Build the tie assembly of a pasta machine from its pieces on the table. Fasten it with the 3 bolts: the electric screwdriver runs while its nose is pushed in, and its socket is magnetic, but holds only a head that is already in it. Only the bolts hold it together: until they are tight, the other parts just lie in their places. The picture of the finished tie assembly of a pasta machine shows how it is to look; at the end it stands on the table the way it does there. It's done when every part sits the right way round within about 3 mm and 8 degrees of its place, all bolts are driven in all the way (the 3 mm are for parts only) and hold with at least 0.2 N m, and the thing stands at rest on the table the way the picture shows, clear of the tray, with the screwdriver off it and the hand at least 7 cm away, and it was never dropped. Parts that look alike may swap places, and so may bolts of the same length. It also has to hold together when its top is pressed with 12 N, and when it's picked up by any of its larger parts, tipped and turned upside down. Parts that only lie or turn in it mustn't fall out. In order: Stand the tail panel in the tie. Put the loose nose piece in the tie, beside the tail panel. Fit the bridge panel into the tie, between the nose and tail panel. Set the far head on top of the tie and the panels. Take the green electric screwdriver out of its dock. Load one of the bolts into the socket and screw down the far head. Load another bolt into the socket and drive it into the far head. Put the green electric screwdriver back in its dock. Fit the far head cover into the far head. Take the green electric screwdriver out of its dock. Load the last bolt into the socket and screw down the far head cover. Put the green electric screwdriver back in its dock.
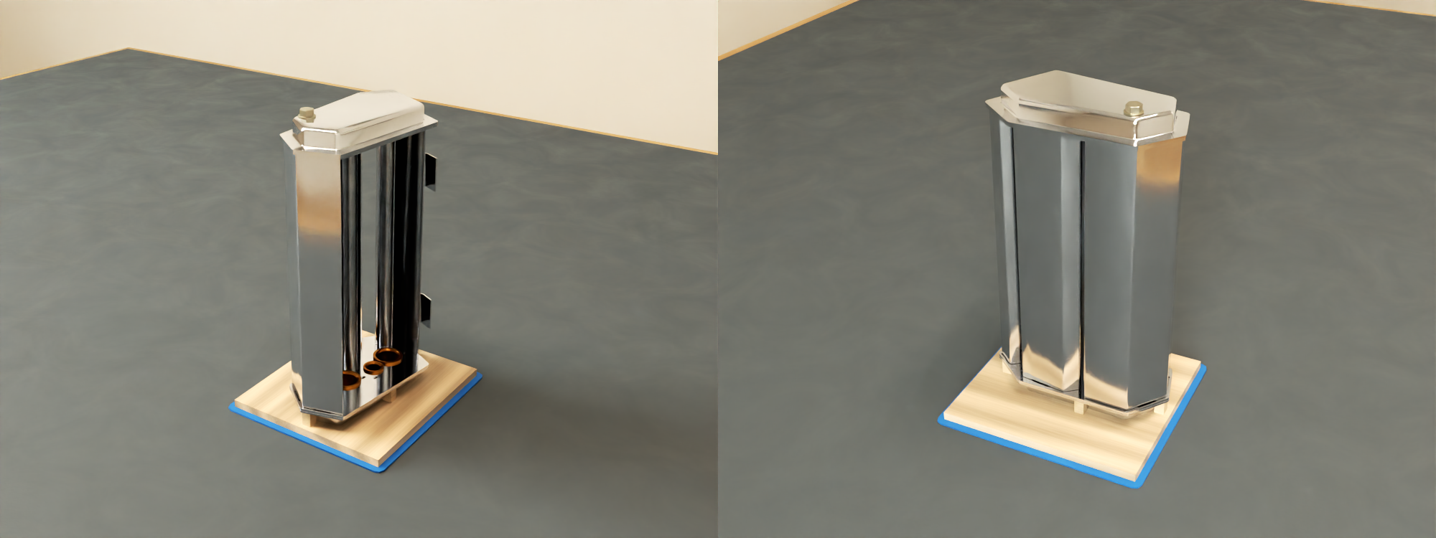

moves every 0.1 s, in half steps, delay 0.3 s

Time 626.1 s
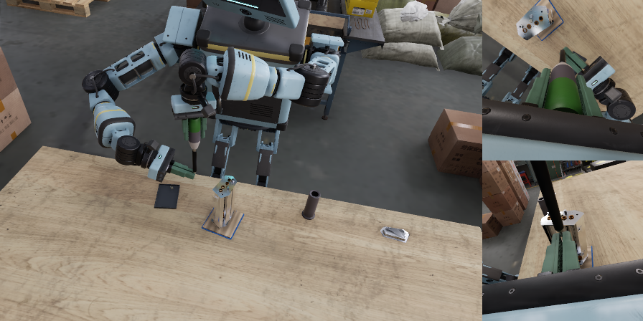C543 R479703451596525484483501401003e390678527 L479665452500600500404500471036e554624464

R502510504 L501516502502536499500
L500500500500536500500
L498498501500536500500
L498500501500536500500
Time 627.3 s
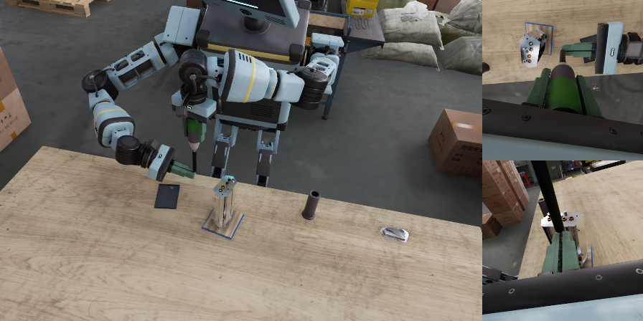C543 R479703451596524483483500401003e389678527 L479666451500600500414500551036e554626463

L502500499500536500500
L502498499500530500500
hold
L500500500
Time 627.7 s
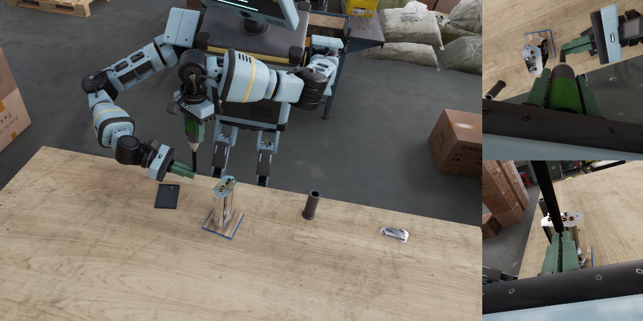C543 R479703451596524483483500401003e389678527 L479666451501600500431500572036e553627463

L500500500500500500500
hold
hold
hold
hold
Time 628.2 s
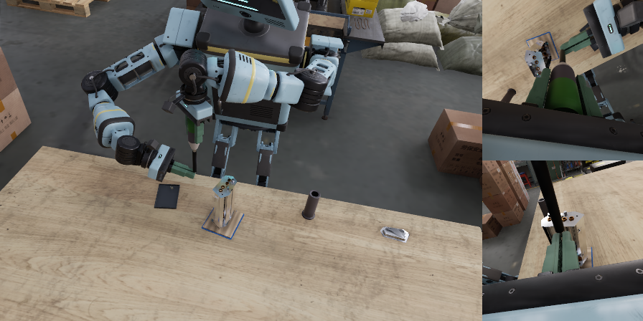C543 R479703451596524483483500401003e389678527 L479666451500600500441500581036e553627463

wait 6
R500500500500500500514
hold
hold
hold
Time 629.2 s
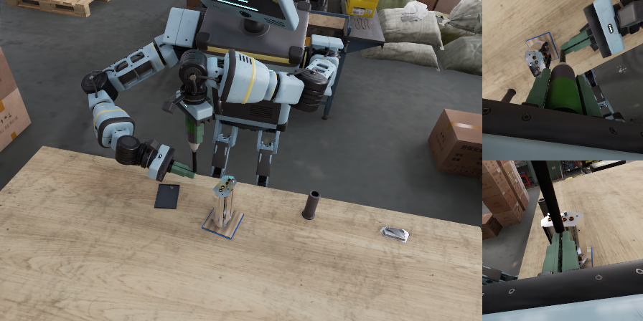C543 R479703451596524483483500401003e389678527 L479666451500600500441500581036e553627463

hold
hold
hold
hold
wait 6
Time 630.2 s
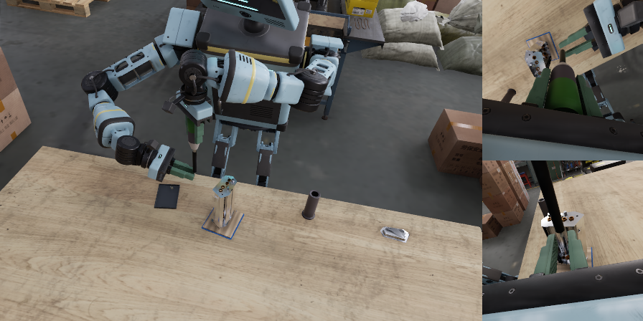C543 R479703451596524483483500401017e389678527 L480666451500600500441500581036e553627463

hold
hold
hold
hold
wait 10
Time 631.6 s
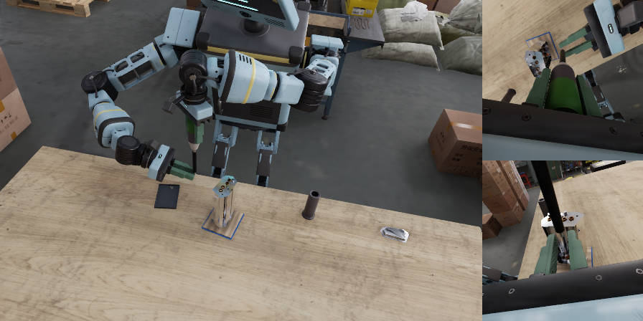C543 R479703451596524483483500401017e389678527 L479666451500600500441500581036e553627463

hold
hold
hold
hold
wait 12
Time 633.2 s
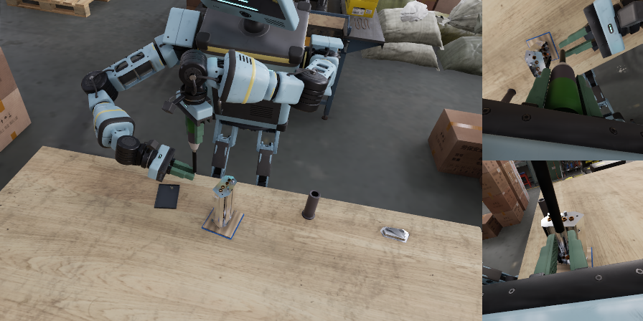C543 R479703451596524483483500401017e389678527 L479666451500600500441500581036e553627463

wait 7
R488504504
R473508505
R461508507
R457508508
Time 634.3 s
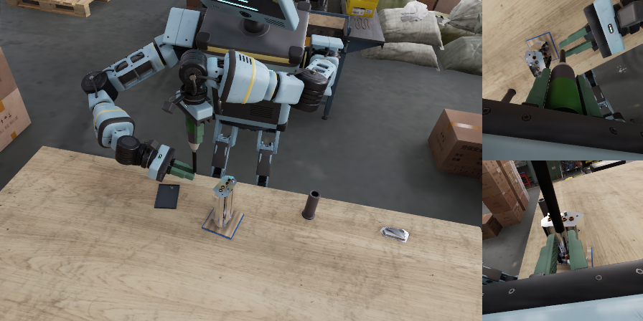C543 R479703451596524483483500401017e389678527 L479666451500600500441500581036e553627463

R462508508
R470504506
R482502505 L504490498
L511482495
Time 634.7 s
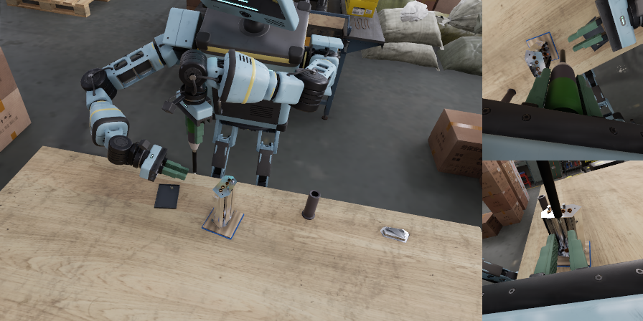C543 R471704452596524483483500401017e387678531 L479666451500600500441500581036e553627463

R500500500 L526484485
L543496474
L555508467
L562516464
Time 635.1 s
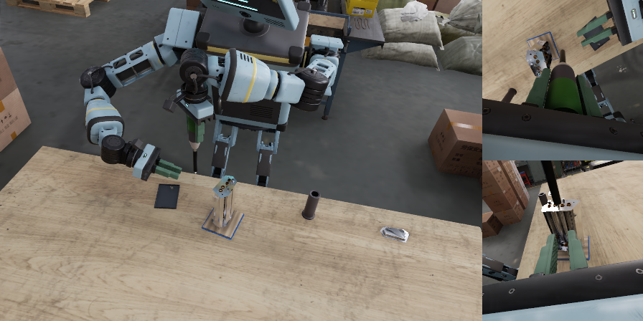C543 R467705453596524483483500401017e386677533 L480664451500600500441500581036e554626463

L557516466
L545512473
L530506480e529500494
Re497496499 L522504486
